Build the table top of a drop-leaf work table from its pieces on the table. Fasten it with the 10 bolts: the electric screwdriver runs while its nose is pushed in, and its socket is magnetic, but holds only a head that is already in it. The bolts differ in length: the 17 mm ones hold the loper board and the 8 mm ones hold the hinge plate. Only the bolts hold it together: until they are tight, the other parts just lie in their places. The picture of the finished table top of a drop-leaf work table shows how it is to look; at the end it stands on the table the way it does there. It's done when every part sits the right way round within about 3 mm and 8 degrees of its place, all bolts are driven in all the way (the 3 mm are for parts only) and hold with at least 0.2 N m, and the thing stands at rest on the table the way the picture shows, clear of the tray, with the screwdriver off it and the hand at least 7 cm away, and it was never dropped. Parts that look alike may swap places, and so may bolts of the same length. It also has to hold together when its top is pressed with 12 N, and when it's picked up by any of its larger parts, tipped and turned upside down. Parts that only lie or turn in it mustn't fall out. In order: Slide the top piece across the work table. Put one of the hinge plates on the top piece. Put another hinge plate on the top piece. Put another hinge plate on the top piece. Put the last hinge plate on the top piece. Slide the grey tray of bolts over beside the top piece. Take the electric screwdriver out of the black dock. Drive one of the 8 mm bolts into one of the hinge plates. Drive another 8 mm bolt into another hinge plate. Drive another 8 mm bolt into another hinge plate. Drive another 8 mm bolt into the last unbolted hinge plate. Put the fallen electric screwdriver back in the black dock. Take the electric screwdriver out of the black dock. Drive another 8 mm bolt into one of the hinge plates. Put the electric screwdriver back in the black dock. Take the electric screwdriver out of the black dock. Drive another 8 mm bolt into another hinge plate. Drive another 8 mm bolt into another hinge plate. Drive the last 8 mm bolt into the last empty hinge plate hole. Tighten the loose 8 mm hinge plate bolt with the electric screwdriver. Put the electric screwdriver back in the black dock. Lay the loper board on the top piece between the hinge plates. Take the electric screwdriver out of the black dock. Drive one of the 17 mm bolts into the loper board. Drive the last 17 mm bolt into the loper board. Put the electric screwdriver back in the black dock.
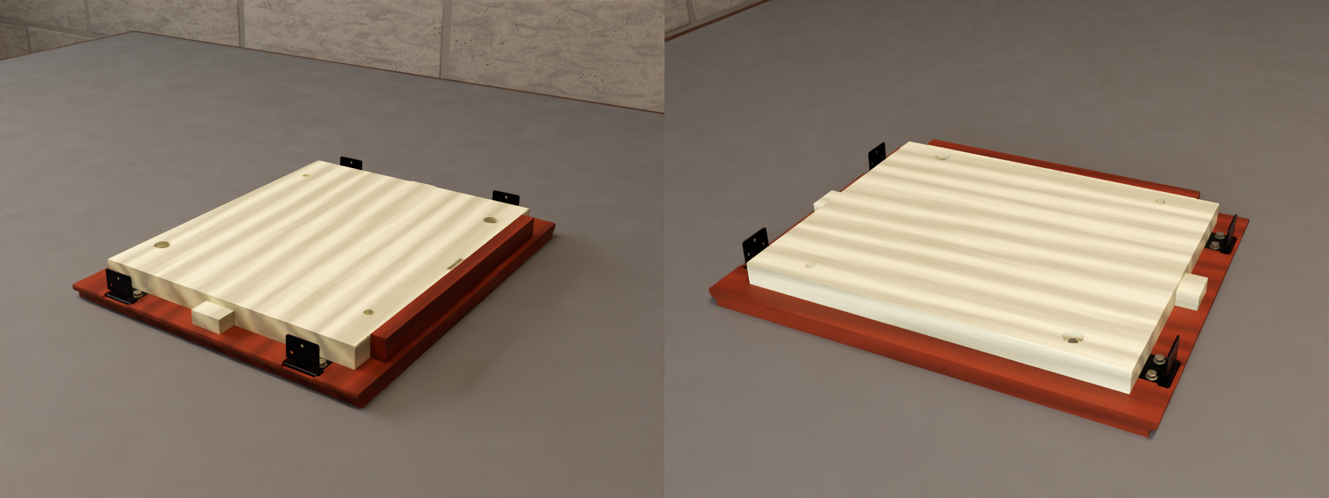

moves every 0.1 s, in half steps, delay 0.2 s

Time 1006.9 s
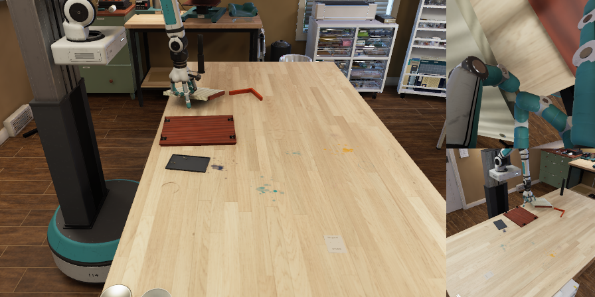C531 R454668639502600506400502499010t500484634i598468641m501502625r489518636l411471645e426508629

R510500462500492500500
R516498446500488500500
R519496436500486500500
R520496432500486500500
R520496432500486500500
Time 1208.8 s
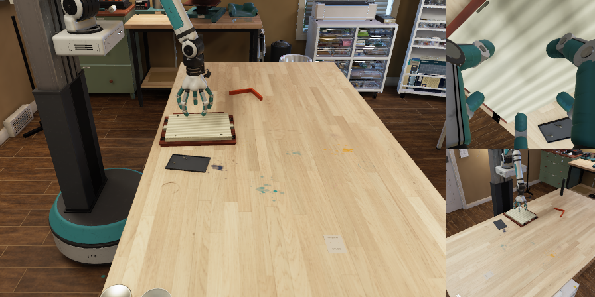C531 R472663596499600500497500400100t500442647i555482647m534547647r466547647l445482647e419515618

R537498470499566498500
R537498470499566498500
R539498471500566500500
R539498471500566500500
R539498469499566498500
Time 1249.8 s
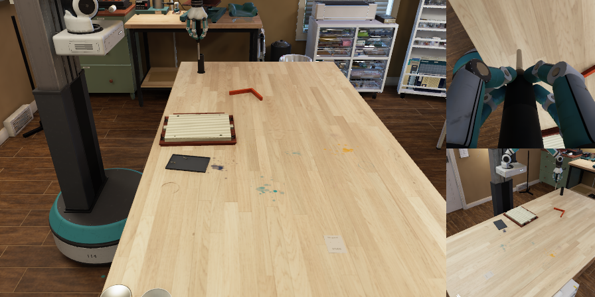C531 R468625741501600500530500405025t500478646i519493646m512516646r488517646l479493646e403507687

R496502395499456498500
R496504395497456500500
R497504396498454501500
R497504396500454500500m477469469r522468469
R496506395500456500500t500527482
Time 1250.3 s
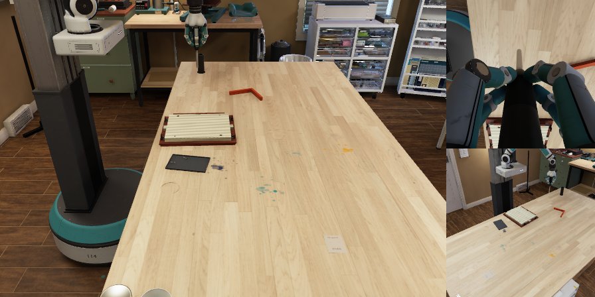C531 R468627712500600501567500426025t500478646i519493646m512516646r488517646l479493646e401498674

R496506395499456498500
R497504394499454498500
R497504394498454501500
R496504395498456501500
R494506396497456500500
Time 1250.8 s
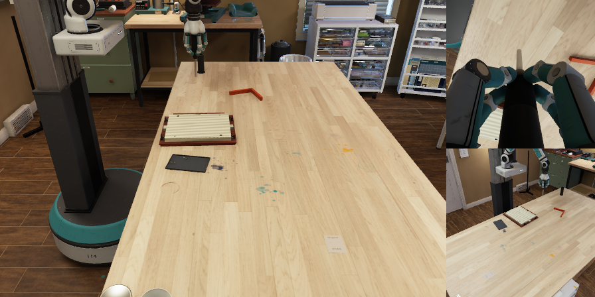C531 R467630687500600501590500457025t500478646i519493646m512516646r488516646l479493646e400494661

R496506398499454498500
R497504396500454500500r523468469
R499504395500456500500
R497506396497456500500
R497506396497454500500
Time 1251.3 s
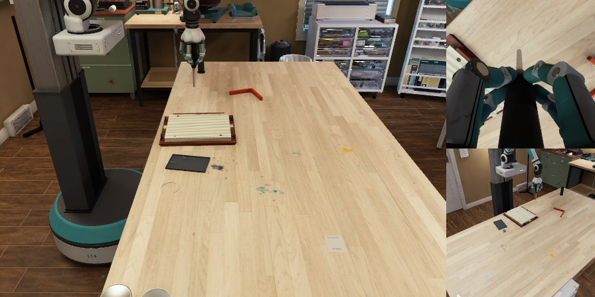C531 R467632656500600502600500502025t500478646i519493646m512516646r488516646l479493646e400493650

R497506396499454498500
R497506394500456500500
R496506395498456501500
R496506395497454500500
R499504395499454498500
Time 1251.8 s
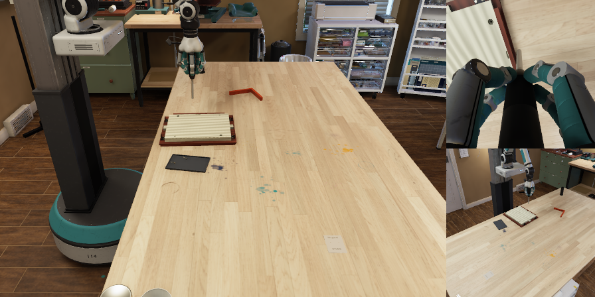C531 R466635627499600501590500543025t500478646i519493646m512516646r488517646l479493646e402494638

R499506395499454498500
R499506395499456498500
R496506395498456501500
R496504395498454501500
R496504395499454498500i469510478
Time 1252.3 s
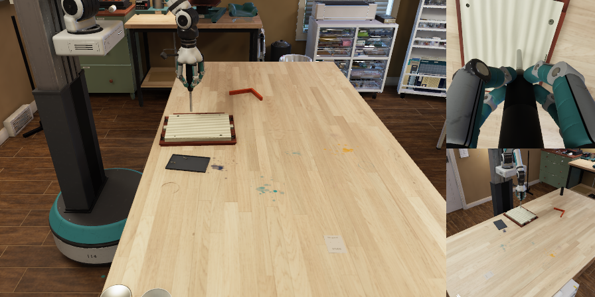C531 R466637599499600501564499577025t500478646i519493646m512516646r488516646l479493646e404498625

R496504398499456498500
R497504396497456500500r522467469
R497504396497454500500
R497506396499454498500
R498506398500456500500
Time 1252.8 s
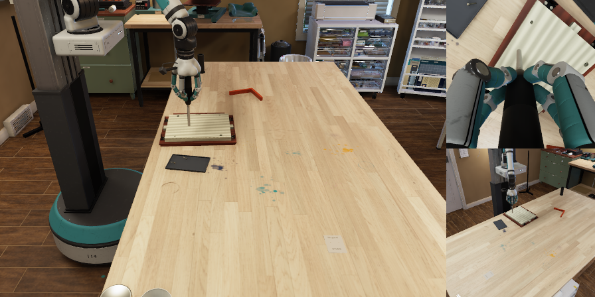C531 R466639570499600500527500596025t500478646i519493646m512516646r488516646l479492646e406504612

R498510401500458500500
R496518410497464500500
R495524427497474500500
R497530454499488498500
R499530480499496498500
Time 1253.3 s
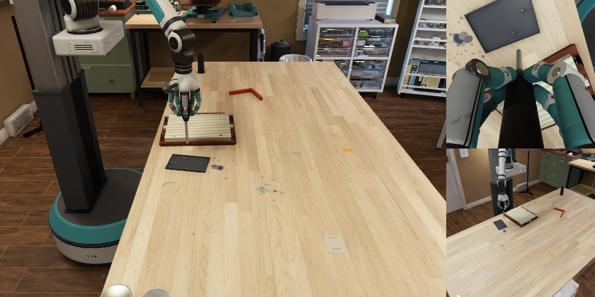C531 R465644543499600500489499599025t500478646i519493646m512516646r488516646l479492646e407515598

R500520497
R500510503
hold
hold
hold
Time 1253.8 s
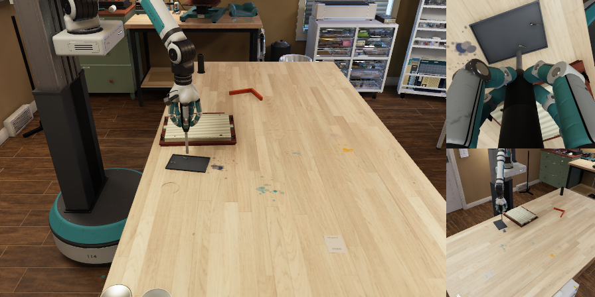C531 R465650539499600500485500599025t500478646i519493646m512516646r488516646l479492646e409522593

Rl534512474
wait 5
Rt501527482
Rt501527482
Rt501527482
Rt501527482
Rt501527482
Rt501527482
Rt501527482
Rt501527482r523467468
Rt501527482
Rt501527482i469510479
Rt501527482
Rt501527482
Rt501527482
Rt501527482
Rt501527482
Rt501527482
Rt501527482
Rt501527482
Rt501527482
Rt501527482
Rt501527482
Rt501527482
Rt501527482
Rt501527482
Rt501527482
Rt501527482
Rt501527482
Rt501527482
Rt501527482
Rt501527482
Rt501527482
Rt501527482l534512475
Rt501527482
Rt501527482i470510479
Rt501527482
Rt501527482
Rt501527482
Rt501527482m476469469
R496500501t501527482
R492510497t501527482
R489518494t501527482
R493516495t501527482
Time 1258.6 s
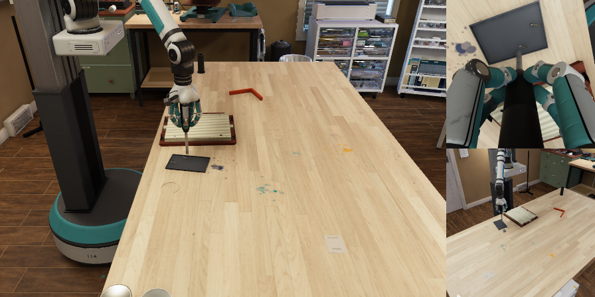C531 R465651539499600500485500599025t500478646i519493646m512516646r488516646l479493646e409522593

R497510500t501527482
R498504501t501527482
R498502501t501527482
Rt501527482
R500500500500508500500t501527482
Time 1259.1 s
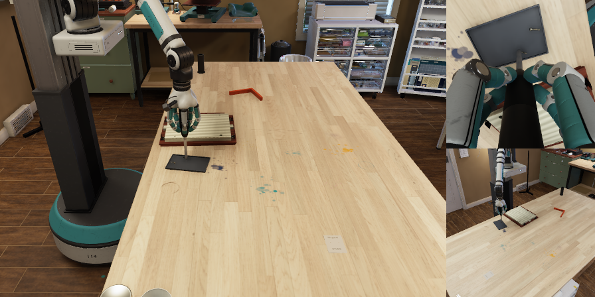C531 R464655538499600500485500599025t500479646i519493646m512516646r488516646l479493646e409525591

R503500497500528500500t501527482
R508500493500548500500t501527482
R510500494500556500500t501527482
R510500494499556498500t501527482
R509500495499556498500t501527482
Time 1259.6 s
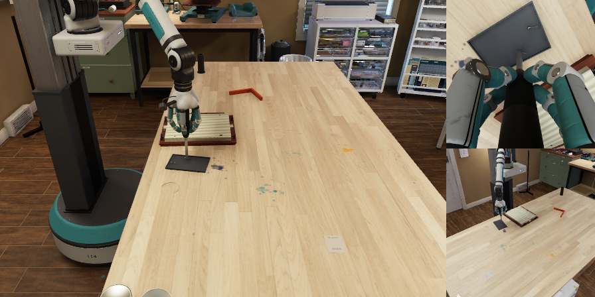C531 R466655536499600501510500599025t500479646i519493646m512516646r488516646l479493646e410526591

R509500495500558500500t501527482
R510500496500558500500t501527482
R510500496499556498500t501527482
R510500496499556498500t501527482
R509500498500556500500t501527482
